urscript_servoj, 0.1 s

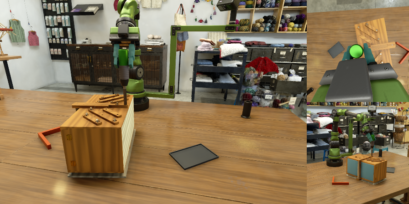R joints 23 0 37 100 -17 53 -8, 448 107 322, 56 11 -82, 17 -98 -1, 35. Camera 1021 324 400, -93 -19 -33, -21 98 1
servoj([0.3933, -0.0024, 0.6419, 1.7423, -0.2931, 0.9317, -0.1460])
rq_move(159)

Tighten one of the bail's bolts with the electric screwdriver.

servoj([0.3945, -0.0005, 0.6405, 1.7552, -0.2867, 0.9184, -0.1441])
rq_move(186)
